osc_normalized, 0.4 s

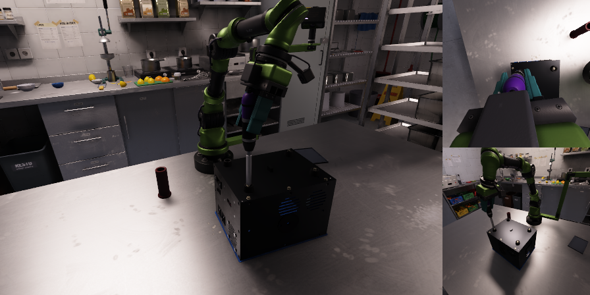R 461 -109 346, 1 -39 -92, -100 0 -2, 34. Camera 886 -369 524, -83 38 -42, 43 90 -3

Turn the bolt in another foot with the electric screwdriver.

[0.003, -0.002, -0.019, 0.000, 0.000, 0.000, 1.00]
